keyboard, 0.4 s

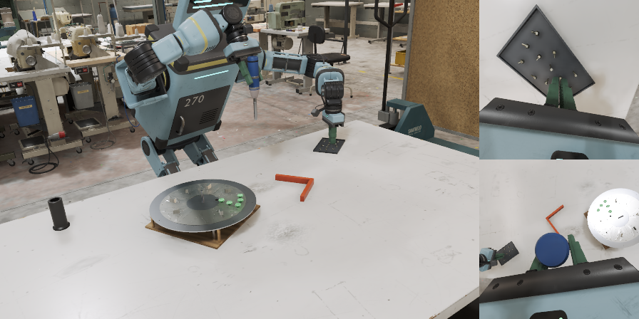R 29 298 1342, 34 87 -37, -74 0 -67, 34. L 341 630 1627, 0 100 -1, -20 1 98, 5. Base. Camera 645, -2 39 92, 100 6 0

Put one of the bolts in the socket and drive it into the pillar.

R> x34 L> x5
